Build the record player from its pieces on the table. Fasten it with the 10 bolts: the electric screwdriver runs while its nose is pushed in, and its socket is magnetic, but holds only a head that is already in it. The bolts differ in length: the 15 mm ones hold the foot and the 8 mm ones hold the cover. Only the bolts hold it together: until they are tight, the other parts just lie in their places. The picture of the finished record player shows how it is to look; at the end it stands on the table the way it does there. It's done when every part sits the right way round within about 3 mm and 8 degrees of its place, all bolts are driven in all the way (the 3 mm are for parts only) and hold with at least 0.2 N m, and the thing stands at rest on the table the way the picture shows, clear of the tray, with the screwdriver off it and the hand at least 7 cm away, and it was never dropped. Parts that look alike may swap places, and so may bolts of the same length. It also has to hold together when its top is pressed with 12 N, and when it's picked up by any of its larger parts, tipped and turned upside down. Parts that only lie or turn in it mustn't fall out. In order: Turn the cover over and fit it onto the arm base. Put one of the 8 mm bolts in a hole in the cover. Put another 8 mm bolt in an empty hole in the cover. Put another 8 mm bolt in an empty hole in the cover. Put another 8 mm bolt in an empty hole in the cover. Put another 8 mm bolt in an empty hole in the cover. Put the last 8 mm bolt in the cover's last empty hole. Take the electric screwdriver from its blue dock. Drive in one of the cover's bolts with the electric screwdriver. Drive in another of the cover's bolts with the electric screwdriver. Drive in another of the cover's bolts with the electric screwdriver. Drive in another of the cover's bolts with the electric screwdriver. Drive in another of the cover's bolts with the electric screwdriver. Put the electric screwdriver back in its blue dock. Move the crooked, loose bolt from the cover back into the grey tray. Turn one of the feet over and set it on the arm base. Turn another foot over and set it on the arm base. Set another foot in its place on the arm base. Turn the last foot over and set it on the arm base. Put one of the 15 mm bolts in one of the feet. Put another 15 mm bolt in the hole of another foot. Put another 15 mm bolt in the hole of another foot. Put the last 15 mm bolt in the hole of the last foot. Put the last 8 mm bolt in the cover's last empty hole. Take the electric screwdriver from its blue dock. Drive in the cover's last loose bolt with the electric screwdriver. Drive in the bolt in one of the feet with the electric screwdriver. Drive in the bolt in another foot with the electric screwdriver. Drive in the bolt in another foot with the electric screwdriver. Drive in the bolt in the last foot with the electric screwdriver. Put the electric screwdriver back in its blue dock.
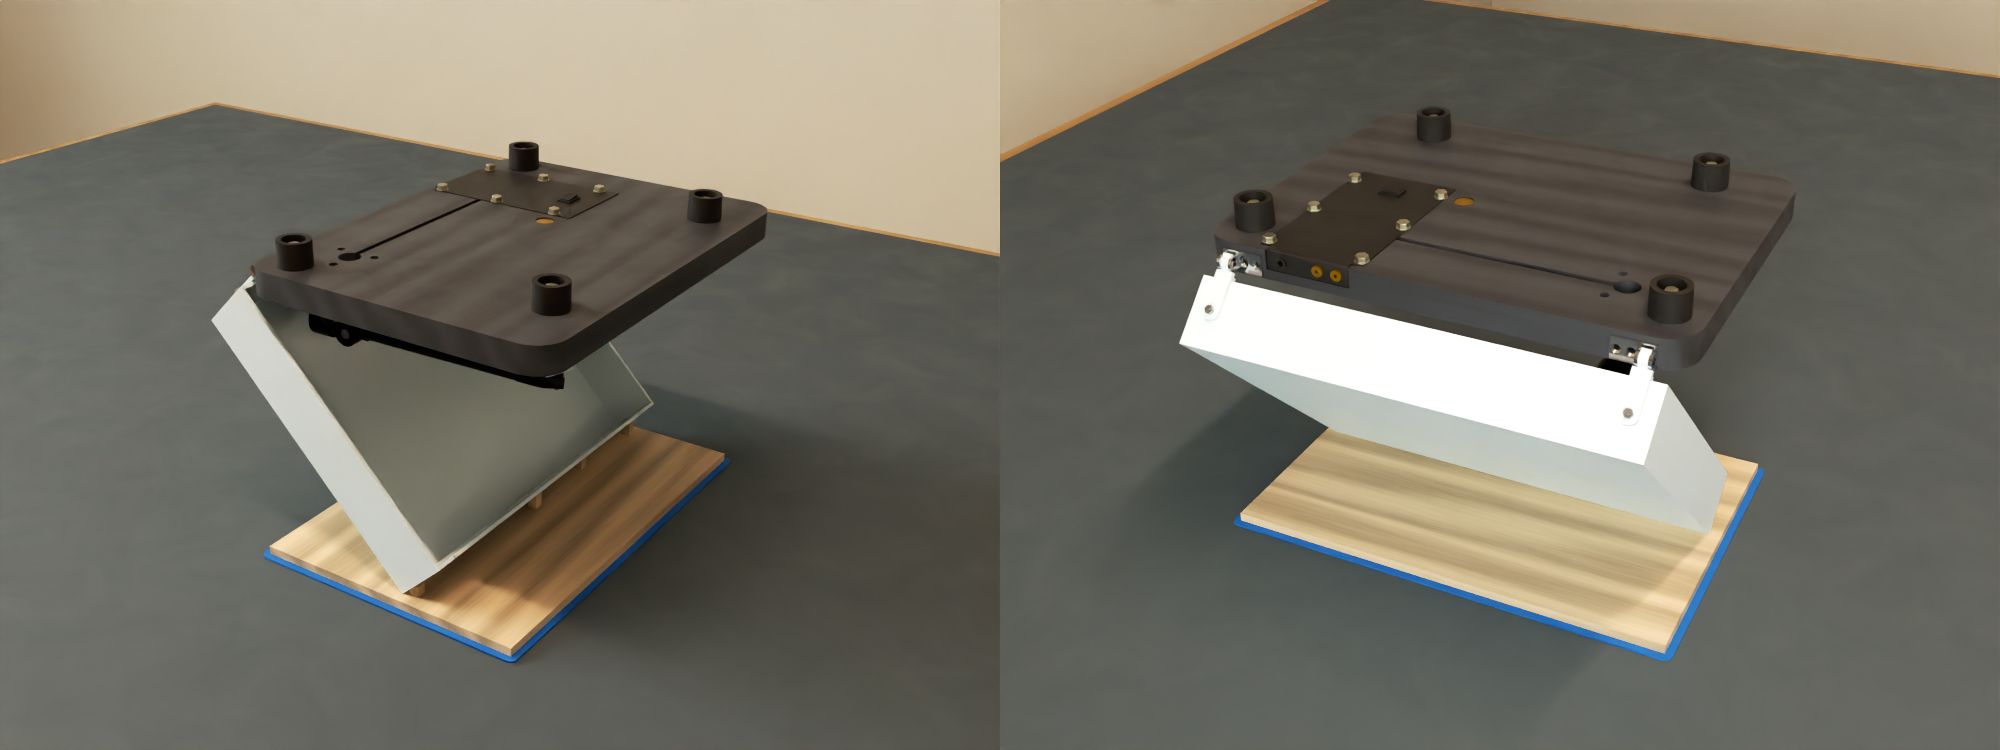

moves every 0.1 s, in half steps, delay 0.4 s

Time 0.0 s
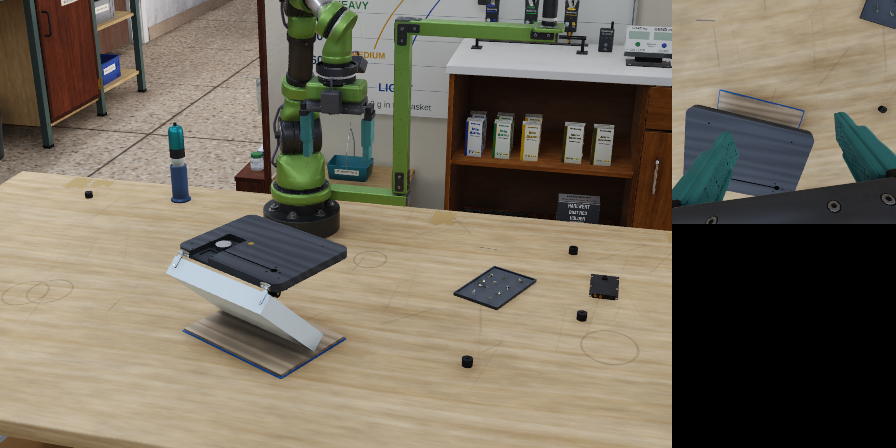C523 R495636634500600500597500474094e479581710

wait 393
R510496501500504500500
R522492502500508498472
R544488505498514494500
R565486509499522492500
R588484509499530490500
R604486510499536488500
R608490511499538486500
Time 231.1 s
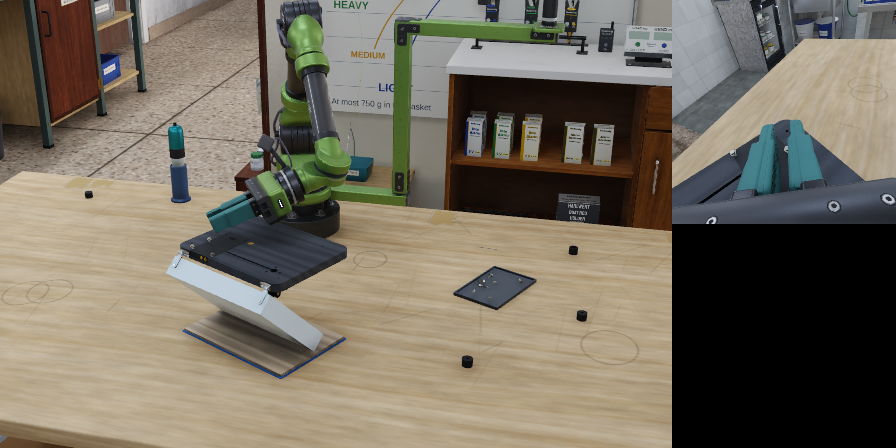C523 R441660618410534472470499595014e478589691

R600484526540480481500
R602494524540480481500
R605502522538478479500
R604506524536476479500
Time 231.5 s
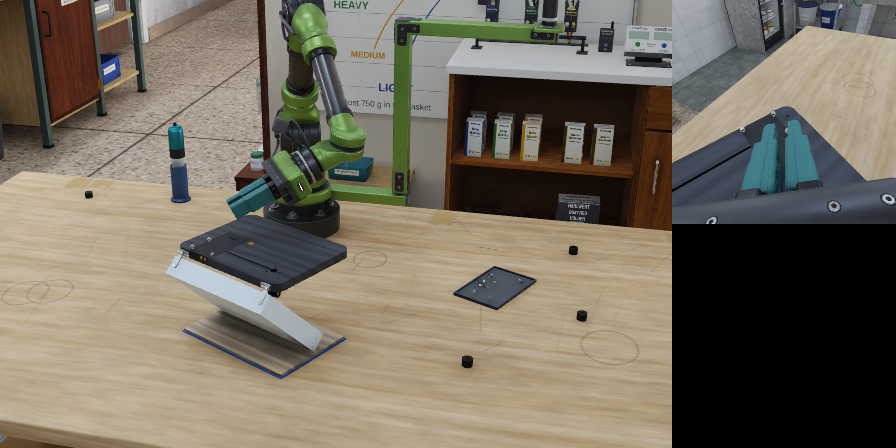C523 R452654620415545473463487592010e480586698

R606510525534476479500
R609514523532474478500
R606516525530472478500
R604520526528472478500
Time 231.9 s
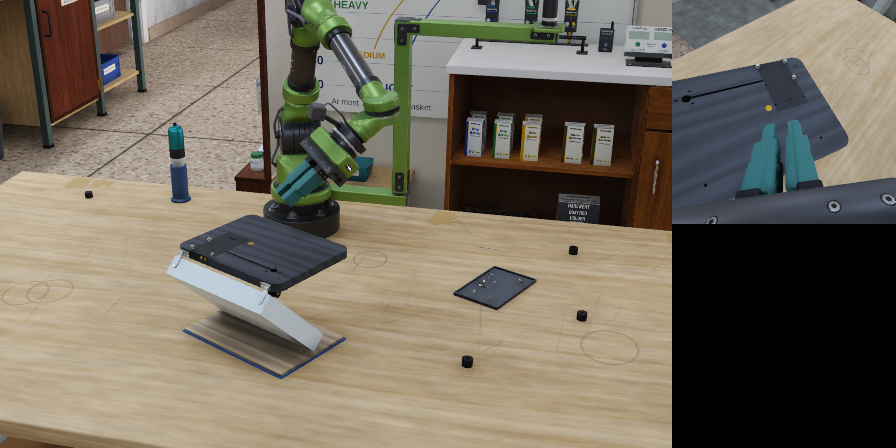C523 R474652626427565477446468578010e482584702

R604522526526472478500
R604526528526470478500
R602528528524470478500e510514473
R600532526522470476500
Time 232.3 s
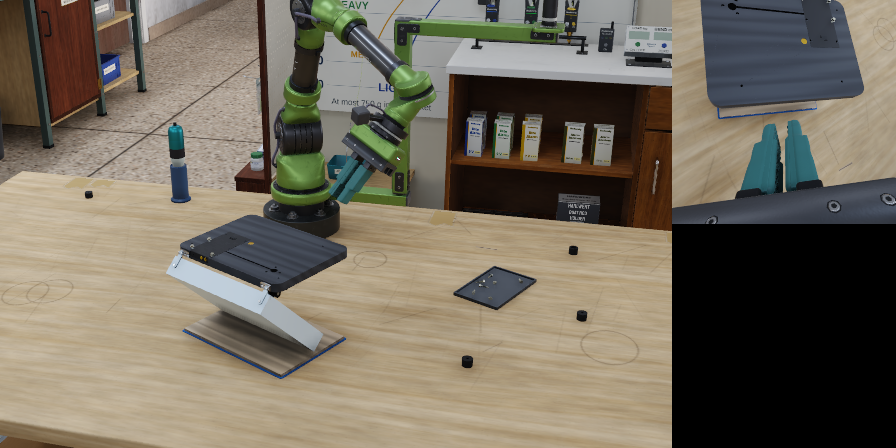C523 R497655631443580481427462557010e485585700

R600538524520470476500
R601544522518468475500
R597550520516470477500
R593554519512470477500
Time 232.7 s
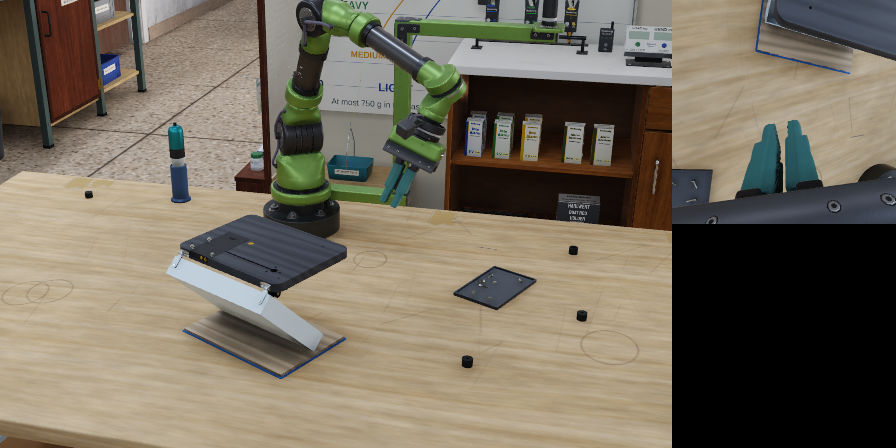C523 R520660637460591487412466532010e488588696

R583564519510472477500
R573572516510474479500
R563582515507478483500
R553586512505484486500
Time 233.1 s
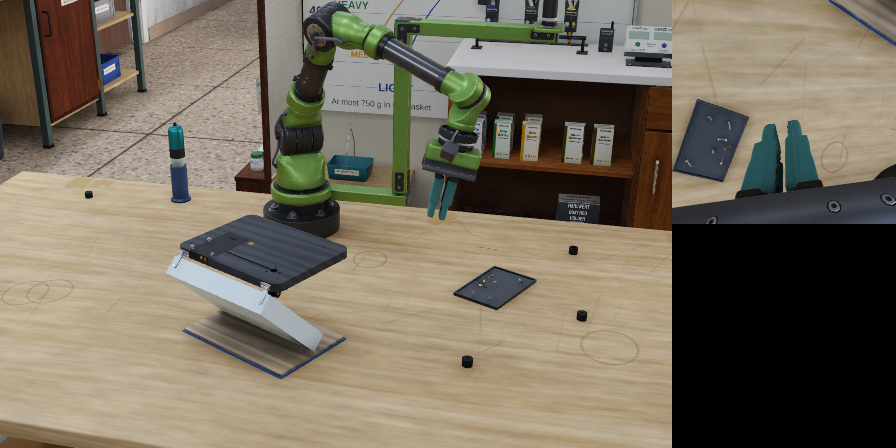C523 R542669642479598494402480507010e492593688

R537582509503490490500
R526570506500494494500
R514552503500496496500
R506534500
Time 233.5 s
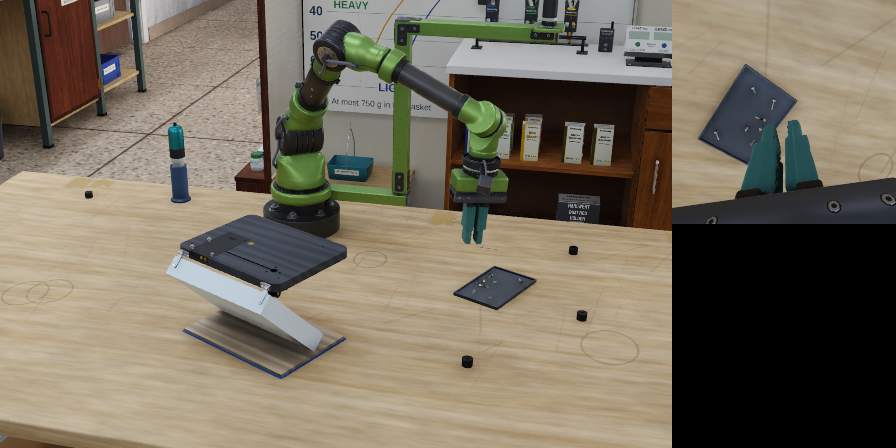C523 R558685646495600498401494486010e496600680

R500518498
hold
R500500500
hold
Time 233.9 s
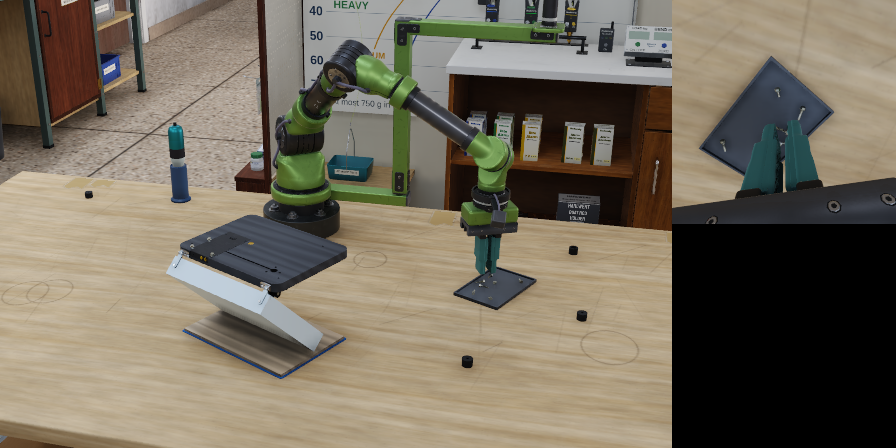C523 R564700648500600500402500480010e501607675

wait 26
R500502498
R500506494
R503512486500502500500
R504518478
R504522474
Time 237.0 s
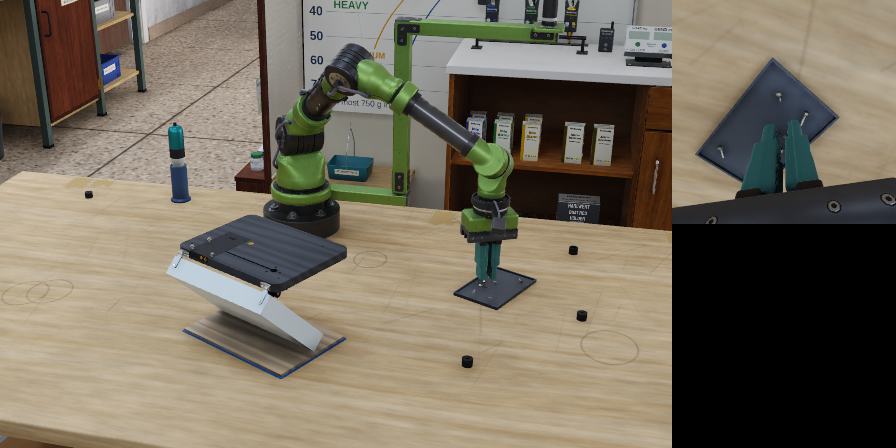C523 R565702647500600500402500480010e501608674

R504524476
R504520480500502500500
R503516490
R502512498
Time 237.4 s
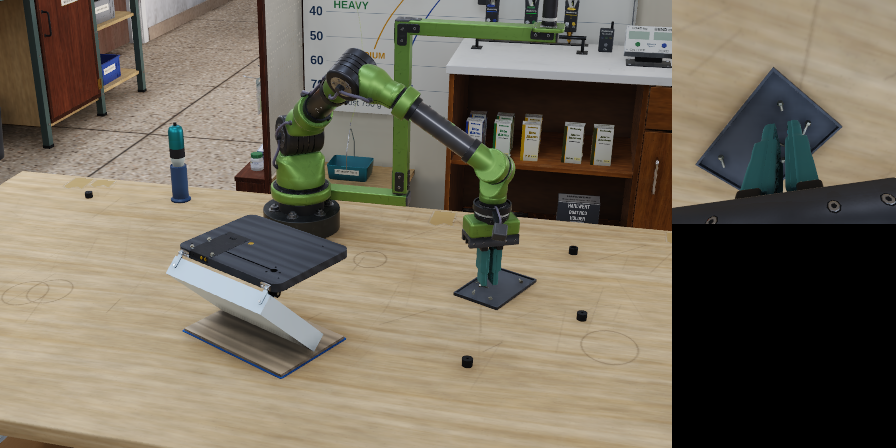C523 R565704645500600500402500481010e502611672

R500510498
R500506498
hold
R500502500500500500490
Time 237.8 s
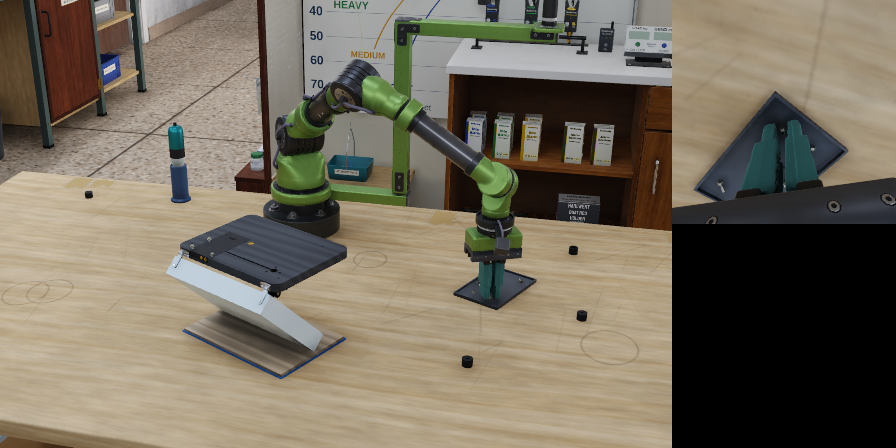C523 R566709641500600500402500482010e504615670

hold
hold
hold
hold
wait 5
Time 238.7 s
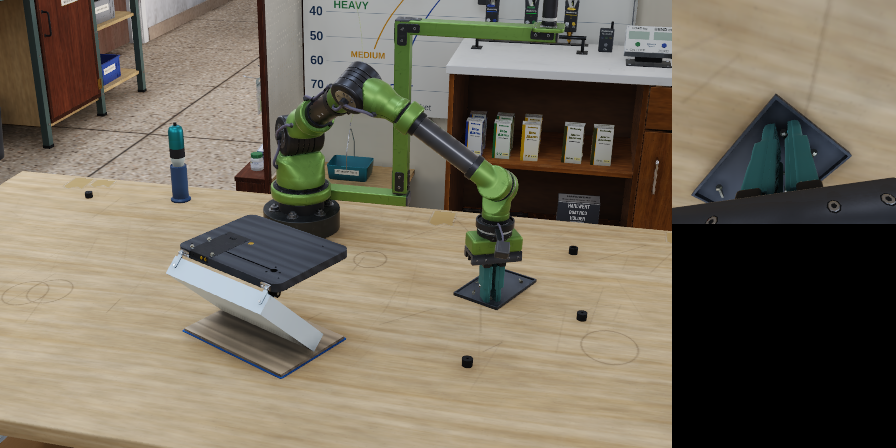C523 R566710640500600500402500482010e504616670

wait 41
R500496502
R498490504
R499486510
R501488518
R500500520
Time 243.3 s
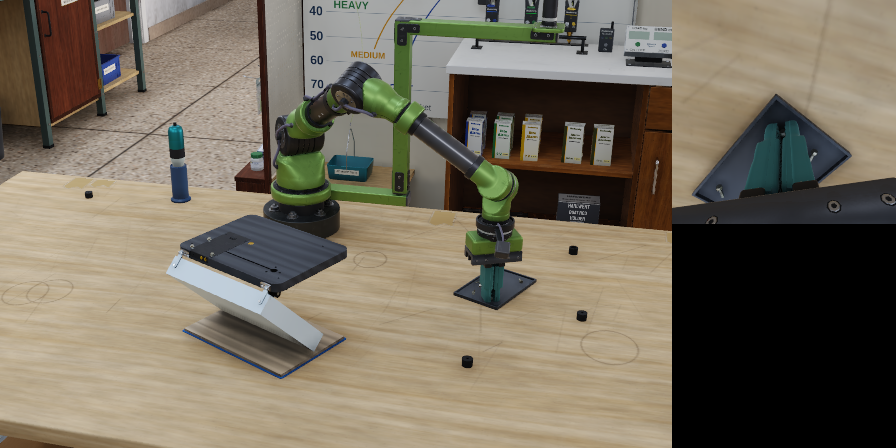C523 R566710641500600500402500482006e504616670

R501510516
R501512510
R500510504
hold
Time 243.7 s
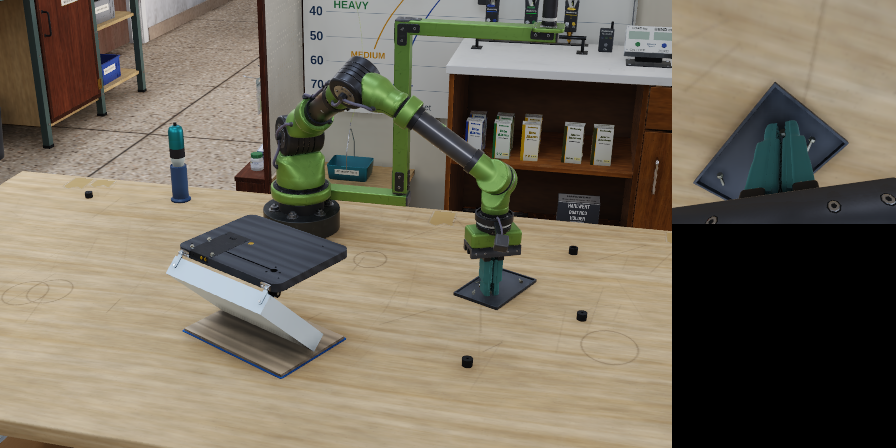C523 R566708643500600500402500482006e503614671

R500502498500500500514
R500500498500500500509
hold
hold
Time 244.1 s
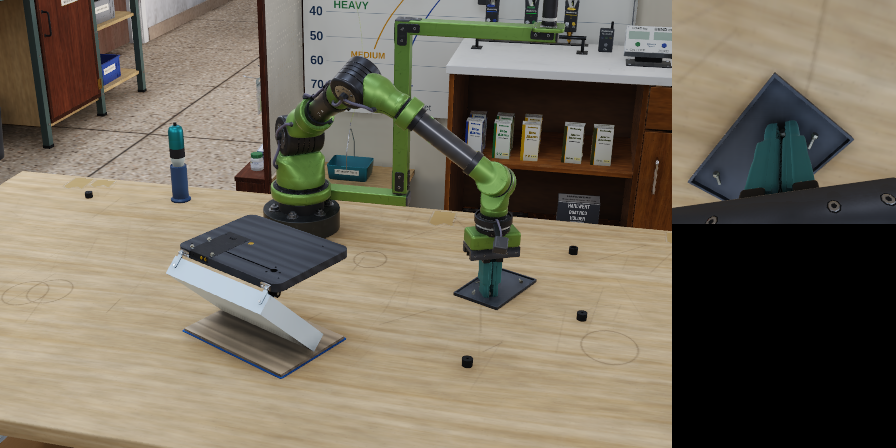C523 R566710645500600500402500482006e504614671

hold
hold
hold
hold
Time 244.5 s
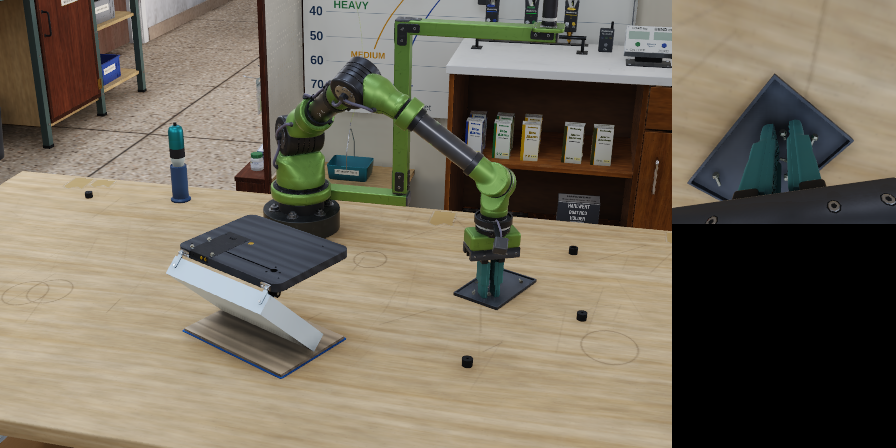C523 R566710645500600500402500482015e504614671

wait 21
R503498492
R503496482500498500500
R502496480502496500500
R501500482504496500500
R501500490
R500500496
hold
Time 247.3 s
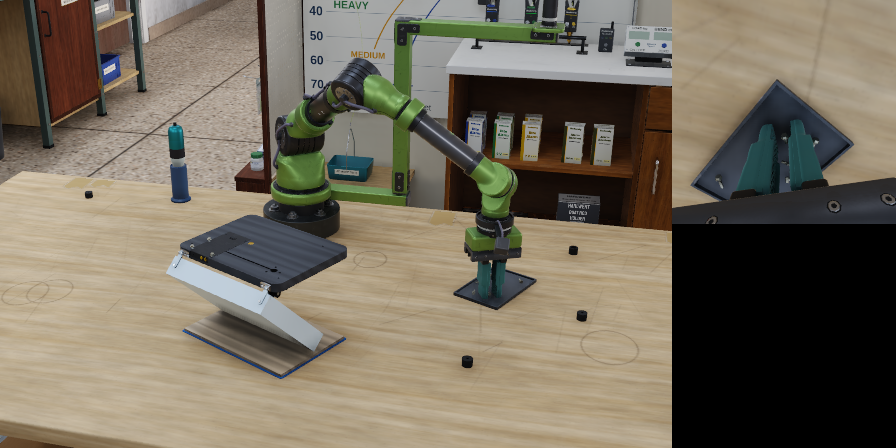C523 R566709643500600500402500481015e504614671

hold
hold
hold
R502502502
hold
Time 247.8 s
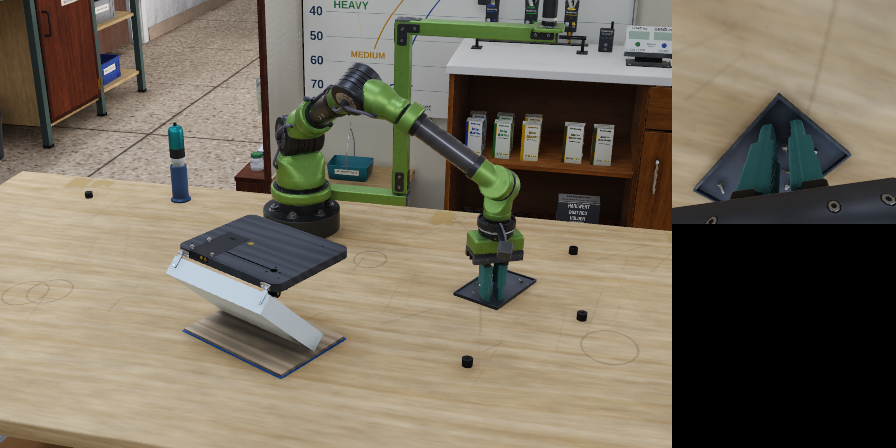C523 R566709640500600502402500480015e504616669

R502502502
R500502502500500500485
hold
hold
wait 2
